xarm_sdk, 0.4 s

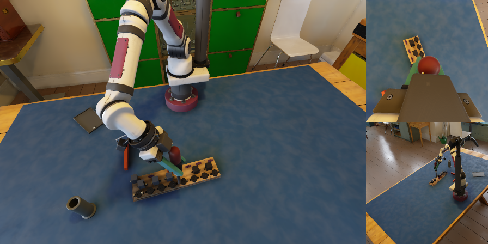R 436 -78 157, 17 48 -86, 94 -34 0, 30. Camera 654 -95 614, -63 9 -77, 18 98 -3
arm.set_servo_cartesian([436.3, -78.0, 156.9, -179.9, -30.6, 70.1])
arm.set_gripper_position(323)

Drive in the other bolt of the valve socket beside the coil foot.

arm.set_servo_cartesian([437.5, -99.5, 156.1, -175.6, -38.1, 67.8])
arm.set_gripper_position(1)
